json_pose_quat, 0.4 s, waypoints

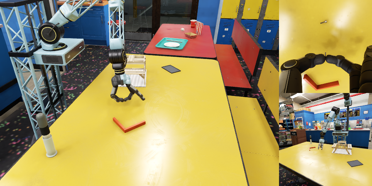R 569 -223 35, 12 -14 -98, 93 35 7, 0, tips 0 -13 157, 30 115 165, 0 10 160, -30 116 164. Base. Camera 826 -1326 729, -12 86 -49, 99 14 -1
{"arm": {"position": [0.569, -0.223, 0.035], "rotation": [0.092, 0.569, 0.817, -0.024], "gripper": 0.000, "thumb": [0.000, -0.013, 0.157], "index": [0.030, 0.115, 0.165], "middle": [0.000, 0.010, 0.160], "ring": [-0.030, 0.116, 0.164]}, "base": [0.000, 0.000, 0.000]}

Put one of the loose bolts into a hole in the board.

{"arm": {"position": [0.536, -0.187, 0.070], "rotation": [0.152, 0.704, 0.692, -0.044], "thumb": [0.000, -0.011, 0.157], "index": [0.030, 0.117, 0.164], "middle": [0.000, 0.008, 0.159], "ring": [-0.030, 0.111, 0.167]}}
